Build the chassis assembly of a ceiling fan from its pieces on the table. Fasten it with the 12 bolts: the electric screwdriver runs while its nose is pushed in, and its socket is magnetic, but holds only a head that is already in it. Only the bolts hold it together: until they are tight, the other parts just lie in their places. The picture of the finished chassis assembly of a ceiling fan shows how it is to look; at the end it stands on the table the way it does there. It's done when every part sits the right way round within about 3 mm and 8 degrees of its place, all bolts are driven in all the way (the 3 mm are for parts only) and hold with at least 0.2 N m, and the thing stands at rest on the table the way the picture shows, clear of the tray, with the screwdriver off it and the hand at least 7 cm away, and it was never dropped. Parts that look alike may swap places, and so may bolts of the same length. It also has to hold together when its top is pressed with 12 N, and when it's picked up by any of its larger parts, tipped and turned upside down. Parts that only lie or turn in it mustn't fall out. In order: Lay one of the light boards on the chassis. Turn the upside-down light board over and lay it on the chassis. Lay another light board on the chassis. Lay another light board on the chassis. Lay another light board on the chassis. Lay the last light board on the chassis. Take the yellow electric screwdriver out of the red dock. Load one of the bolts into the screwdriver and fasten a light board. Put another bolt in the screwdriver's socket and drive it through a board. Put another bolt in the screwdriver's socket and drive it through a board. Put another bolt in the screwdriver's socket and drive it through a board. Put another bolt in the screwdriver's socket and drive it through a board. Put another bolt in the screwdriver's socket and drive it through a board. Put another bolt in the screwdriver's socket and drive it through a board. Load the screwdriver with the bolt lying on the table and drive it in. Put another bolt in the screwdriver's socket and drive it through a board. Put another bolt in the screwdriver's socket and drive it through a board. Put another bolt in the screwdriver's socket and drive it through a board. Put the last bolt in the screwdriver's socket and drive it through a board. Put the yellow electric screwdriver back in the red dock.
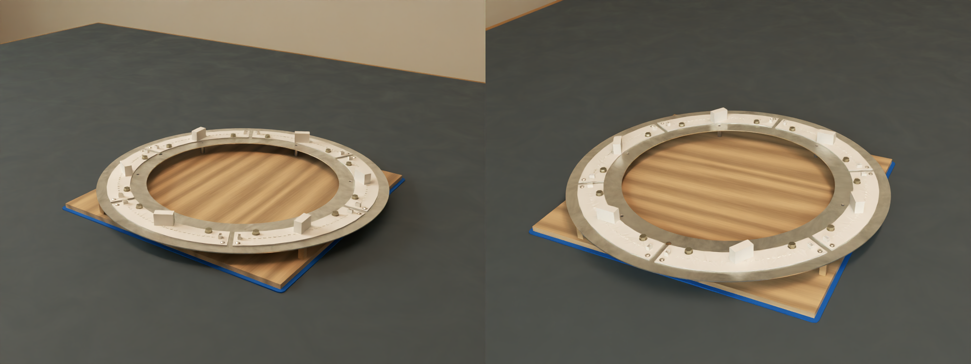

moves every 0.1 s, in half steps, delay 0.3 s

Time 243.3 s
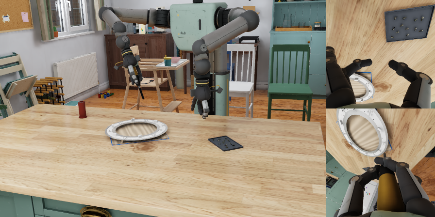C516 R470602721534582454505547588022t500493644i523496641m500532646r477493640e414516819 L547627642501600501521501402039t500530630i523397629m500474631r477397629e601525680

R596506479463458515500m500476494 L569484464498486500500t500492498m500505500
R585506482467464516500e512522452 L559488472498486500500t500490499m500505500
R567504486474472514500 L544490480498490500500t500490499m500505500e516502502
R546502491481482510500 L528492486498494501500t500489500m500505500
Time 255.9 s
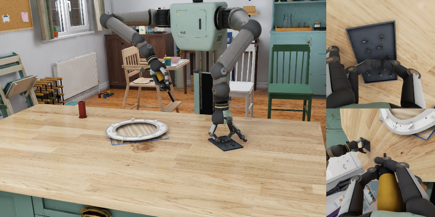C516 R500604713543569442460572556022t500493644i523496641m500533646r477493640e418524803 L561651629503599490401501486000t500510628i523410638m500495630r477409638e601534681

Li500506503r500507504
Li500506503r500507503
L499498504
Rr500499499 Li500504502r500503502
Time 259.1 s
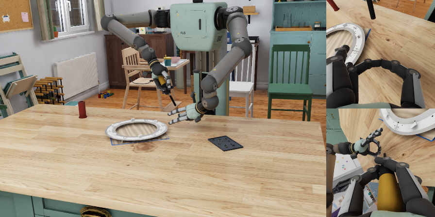C516 R503609709543569442460572556022t500493644i523496641m500533646r477493640e420528798 L519641683451554569586514549000t500509628i523422645m500495630r477422645e593559686

L494492517502498499500
R500498502 L498496510
hold
hold
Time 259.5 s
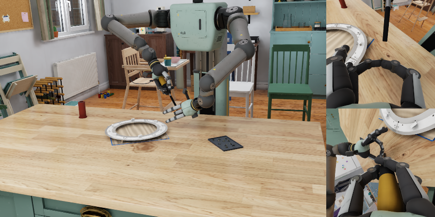C516 R503609709543569442460572556022t500493644i523496641m500533646r477493640e421528798 L515637690449549571581500558000t500509628i523422645m500495630r477422645e596560687

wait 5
Ri500498498
hold
Ri500498499
Lm500506497
hold
hold
hold
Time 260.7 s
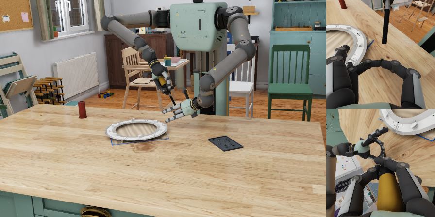C516 R503609709543569442460572556022t500493644i523496641m500533646r477493640e421528798 L515637690449549571581500558000t500509628i523422645m500495630r477422645e597560687

Lt500496497
hold
hold
hold
hold
hold
hold
Rr500501501
hold
hold
Rr500499500
hold
hold
hold
hold
hold
hold
hold
Rt500520489
hold
hold
Rt500521488m500474493r500499499
hold
hold
hold
hold
hold
hold
hold
hold
hold
hold
hold
hold
hold
hold
hold
hold
hold
Rr500500501
hold
hold
Rr500499499
hold
hold
hold
Rr500501500
hold
hold
hold
hold
hold
hold
hold
hold
hold
Rr500500501
hold
hold
Ri500498500
hold
Rr500500499
hold
Ri500498498
hold
Rr500501501
hold
Ri500498500
Rr500499500
hold
Ri500498499
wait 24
Ri500497498 L498494510
L495488519501502502500
L493484521
Ri500498499 L492482516
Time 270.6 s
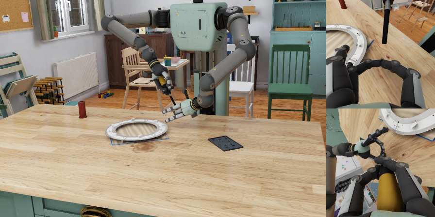C516 R503609709543569442460572556022t500493644i523496641m500533646r477493641e421528798 L515637690449549571581500558000t500510628i523422645m500495630r477422645e597560687

L495484513
L495488513
L497490512
L498490508
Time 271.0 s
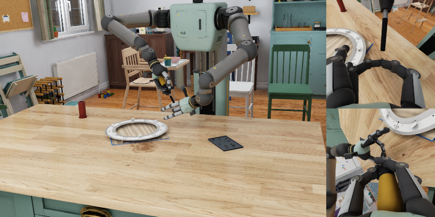C516 R503609709543569442460572556022t500493644i523495641m500533646r477493641e421528798 L513634694449548572582500558000t500510628i523422645m500495630r477422645e600561687

L499492506
L499494506
Rr500499499 L499494506
L499496506
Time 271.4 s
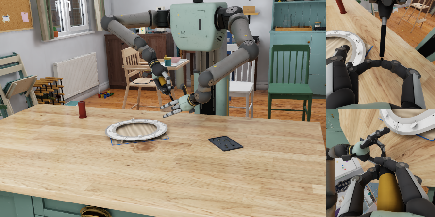C516 R503609709543569442460572556022t500493644i523495641m500533646r477493641e421528798 L512632695449548572582500557000t500510628i523422645m500495630r477422645e601561687

Rt500520489i500499500 L498498508
L498500508498500500500
R500498500506510493500r500501500 L499498506489500493500
R499498498513522483500i500498499 L500496502479500486500
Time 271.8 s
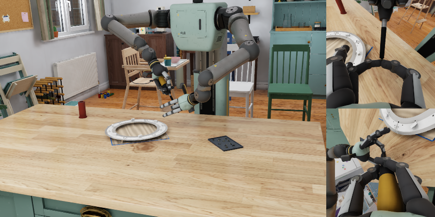C516 R503609709543569442460572556022t500493644i523495641m500533646r477492640e421528798 L512632696449548572582500558000t500509628i523422645m500495630r477422645e601561688

R498496500514526479500m500473492 L501494502474500481500
R496498499514526479500 L501494502474500481500
R496498501516530477500 L501494502477500484500
R496498501517532475500 L501496502482500489500
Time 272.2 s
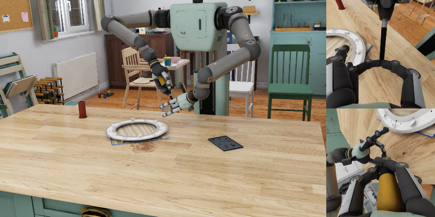C516 R503610709542569442472571564022t500493644i523496641m500533646r477493640e420529798 L512632696453558567582500557000t500509628i523422645m500495630r477422645e604559687

R496498501517534473500e499510504 L502496500489500493500
R496500501519536472500 L502496500e494494499
R496500501520538470500
R493500502522540469500
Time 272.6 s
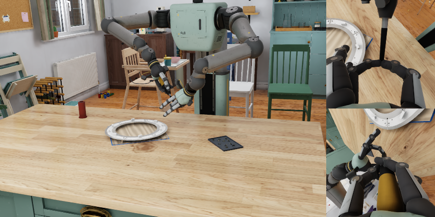C516 R502610708541569440504564577022t500493644i523496641m500533646r477493640e420532800 L512631695460572556582501557000t500509628i523422645m500495630r477422645e606557686

R495504505522538469500
R495500503522538470500
R497500503522538470500i500497498
R497500503519536472500r500500501
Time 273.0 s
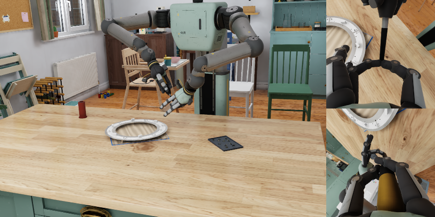C516 R500610708540569440540546579022t500493644i523495641m500533646r477493640e419534801 L512631696460573556582500557000t500509628i523422645m500495630r477422645e605556686

R499500504513524483500
R499498504i500498499
Rt500521488
R500498502500500500500
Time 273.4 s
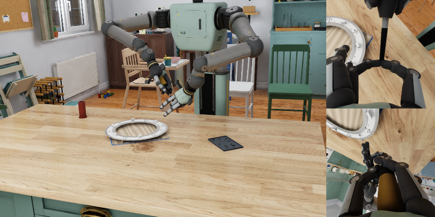C516 R500611708539570440566525571022t500493644i523495641m500533646r477493641e419537802 L512631695460573556582500557000t500509628i523422645m500495630r477422645e605556686

hold
hold
Rr500499499
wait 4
Rr500501500
hold
hold
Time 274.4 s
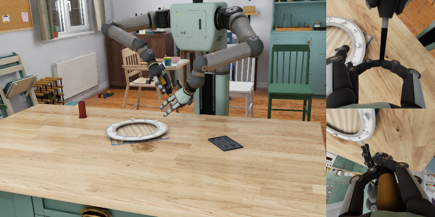C516 R500611708539570440566525571022t500493644i523495641m500533646r477493641e419537802 L512631695460573556582500557000t500510628i523422645m500495630r477422645e605556686

Ri500499500
hold
hold
Ri500498499r500500501
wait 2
Lt500498498m500503498
Lt500499500m500501500
Rr500499499 Lt500501500m500499500
hold
Lt500502500m500498500
Lt500502500m500498500
Rr500501500 Lt500505500i500497499m500495500r500497499
Lt500506500i500488494m500492500r500487493
